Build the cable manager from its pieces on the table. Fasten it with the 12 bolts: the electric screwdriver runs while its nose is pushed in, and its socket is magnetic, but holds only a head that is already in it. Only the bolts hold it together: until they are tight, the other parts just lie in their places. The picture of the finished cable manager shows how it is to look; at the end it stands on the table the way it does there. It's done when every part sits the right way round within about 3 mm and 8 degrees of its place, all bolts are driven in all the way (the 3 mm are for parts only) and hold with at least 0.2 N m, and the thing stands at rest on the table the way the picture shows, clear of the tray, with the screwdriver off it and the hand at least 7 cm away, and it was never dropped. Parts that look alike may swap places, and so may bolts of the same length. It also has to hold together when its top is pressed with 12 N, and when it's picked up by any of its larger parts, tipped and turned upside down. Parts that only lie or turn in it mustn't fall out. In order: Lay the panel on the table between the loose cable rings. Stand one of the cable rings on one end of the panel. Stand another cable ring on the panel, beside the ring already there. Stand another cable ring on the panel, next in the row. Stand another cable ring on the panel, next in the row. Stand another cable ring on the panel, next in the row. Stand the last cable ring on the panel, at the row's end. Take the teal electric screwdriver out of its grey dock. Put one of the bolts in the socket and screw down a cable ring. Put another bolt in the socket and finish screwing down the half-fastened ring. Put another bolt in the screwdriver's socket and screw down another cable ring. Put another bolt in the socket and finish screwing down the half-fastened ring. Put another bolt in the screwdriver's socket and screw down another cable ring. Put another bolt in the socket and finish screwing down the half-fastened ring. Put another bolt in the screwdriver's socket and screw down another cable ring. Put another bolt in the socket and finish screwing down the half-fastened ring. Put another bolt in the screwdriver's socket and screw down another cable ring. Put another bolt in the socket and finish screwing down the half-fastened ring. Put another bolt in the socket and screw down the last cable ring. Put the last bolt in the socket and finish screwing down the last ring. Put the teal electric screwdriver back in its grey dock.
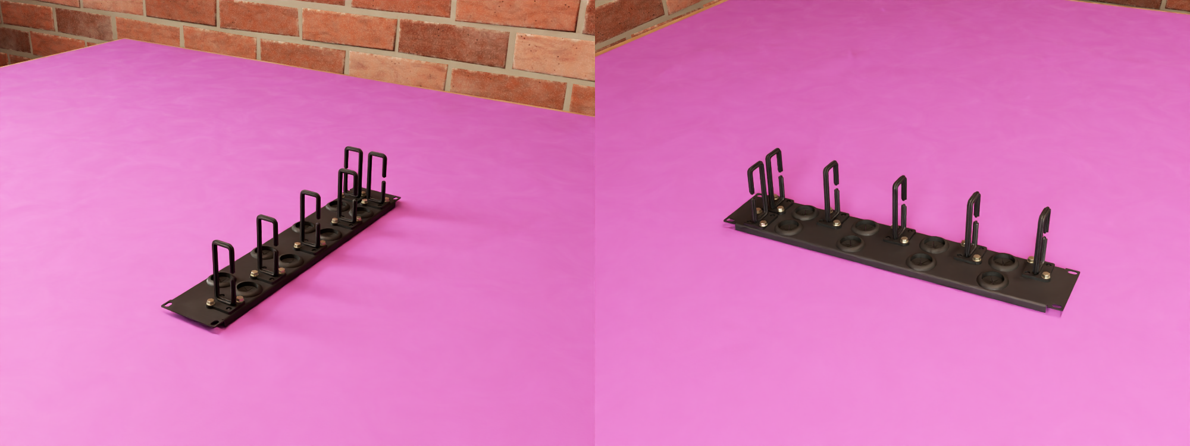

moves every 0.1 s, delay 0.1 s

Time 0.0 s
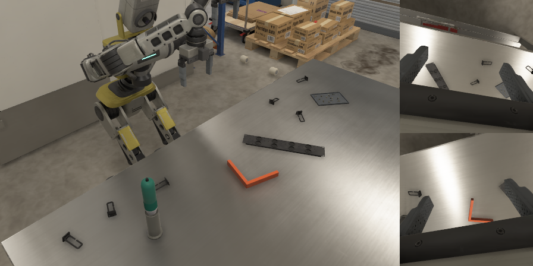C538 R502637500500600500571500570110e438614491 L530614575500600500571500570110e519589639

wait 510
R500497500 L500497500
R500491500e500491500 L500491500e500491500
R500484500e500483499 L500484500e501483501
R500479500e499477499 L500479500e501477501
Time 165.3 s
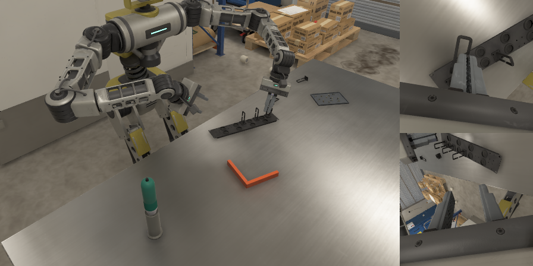C538 R507657490554565553460575448033e408627445 L569685521476594476406484531004e568622604

R500498500476472479500 L455487480488511505500e501501498
R500498500476472479500e503501499 L454487481488510505500
R500498500476471480500 L455486481488510504500
R500497500476471480497 L454485480488510503500
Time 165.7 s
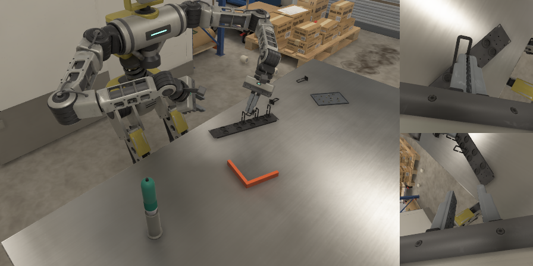C538 R507656490552568552511555417033e409629445 L549680512464587465414484548004e568623603

R500498500478471480507 L454486481487509503500
R500498500479472481500 L455485482487509503500
R500499500483478485500 L457485483487509503500
R499499500488485490500 L460485482487508503500
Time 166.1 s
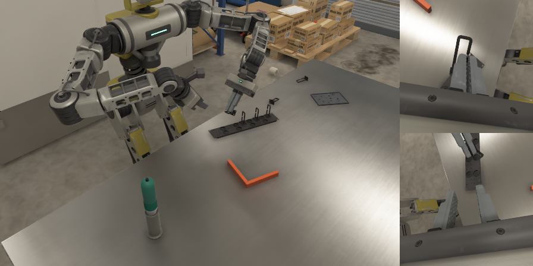C538 R507655490551570550559515420030e410629445 L529673504455577455422491562004e568625599

R499499500494492495500 L468488486490506502500
R500500500 L477493491493504501500
L488497495496502501500
hold
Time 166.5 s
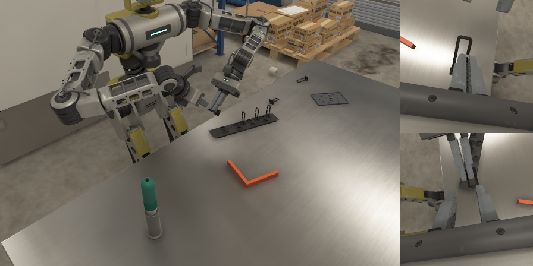C538 R507655490550571550571500429030e411629445 L515668498448568448429499570004e568628594

hold
hold
hold
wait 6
R500500500500500500496
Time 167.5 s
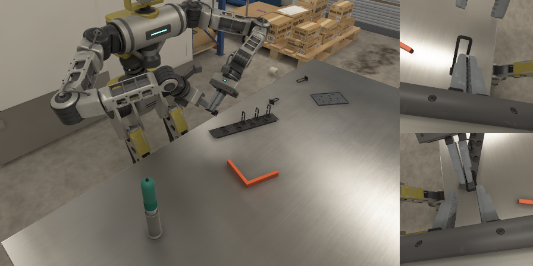C538 R507655490550571550570500429030e411629445 L514668497448568448429500571004e568628594

R502502501
R505506503500500500494
R508510506
R509513509500499500500
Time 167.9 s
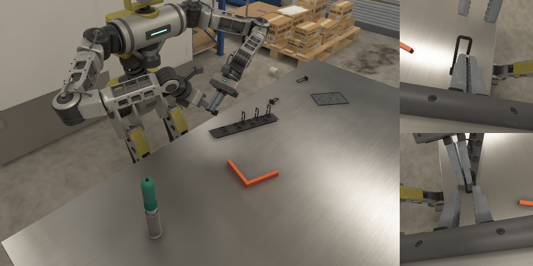C538 R509657491550571550570500429020e412630445 L514668497448568448429500571004e568628594

R509513509
R508511507
R506508504
R504506503
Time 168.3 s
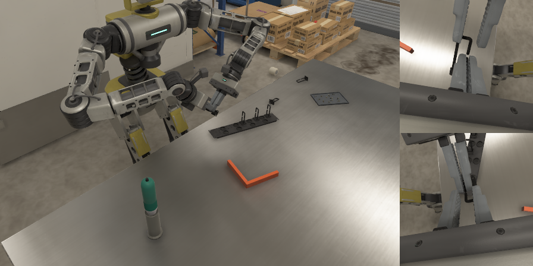C538 R512662494549571550571500430020e416633445 L514668497448568448429500571004e568628594

R502503502
hold
hold
R500500501500500500480
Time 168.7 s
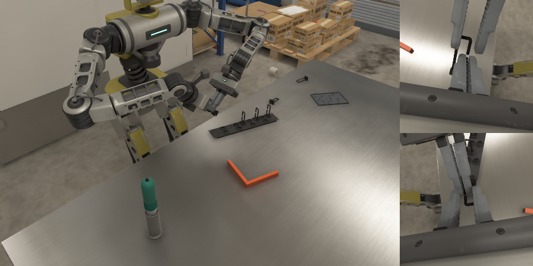C538 R513663495550571550571500430020e418633445 L514668497448568448429500571004e568628594

hold
hold
hold
hold
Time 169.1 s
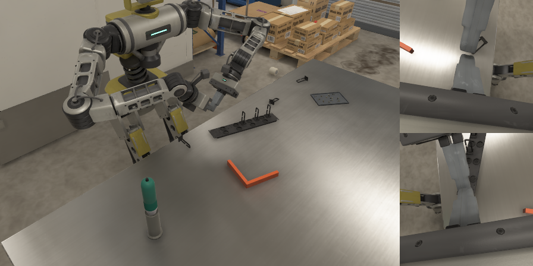C538 R513663495550571550571500430000e418633445 L514668497448568448429500571000e568628594

hold
hold
hold
hold
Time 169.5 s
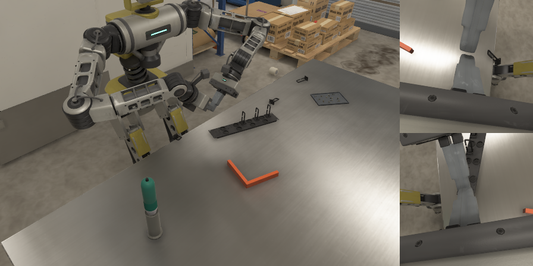C538 R513663495550571550571500430000e418633446 L514668497448568448429500571000e568628594

hold
hold
hold
hold
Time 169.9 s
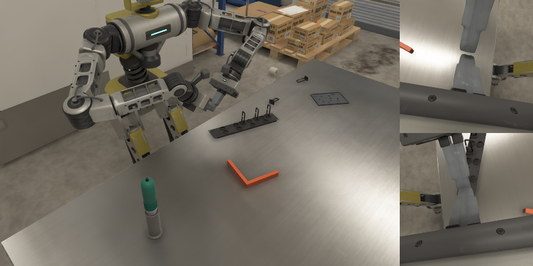C538 R513663495550571550571500430000e418633445 L514668497448568448429500571000e568628594

hold
hold
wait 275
R498498498 L502498502
R496495496 L504495504
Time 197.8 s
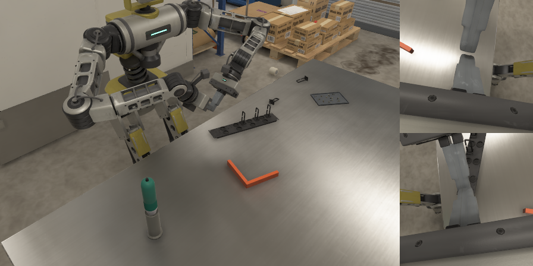C538 R513663495550571550571500430000e418633445 L514668497448568448429500571000e568628594

R490491492501502502500 L507491509501499501500
R482488488502505504514 L511489515503497502514
R473490485505511510508 L516490525510490504508
R464495483508519517503 L518494536517482507500
